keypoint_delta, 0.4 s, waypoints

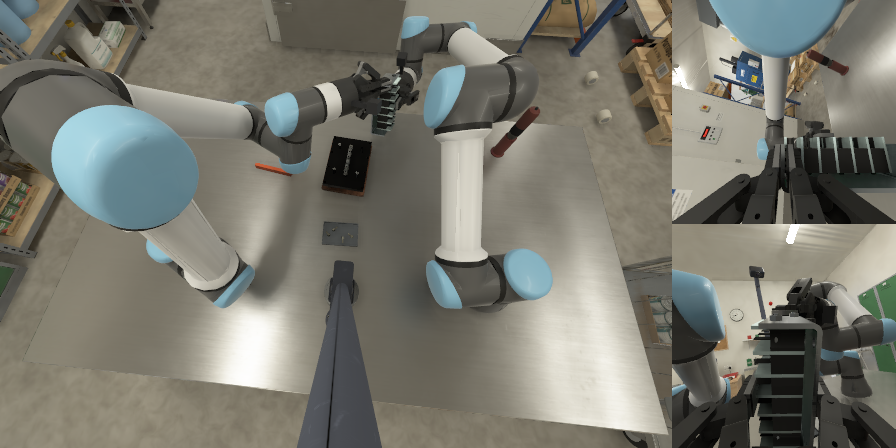R 145 581 588, -40 -37 -84, -92 18 36, 48. L 111 498 554, 80 23 55, 1 92 -40, 5. Camera 838, 0 93 36, 100 0 0

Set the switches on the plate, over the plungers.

R500500500520495492480505508 L500500500500494502500503498
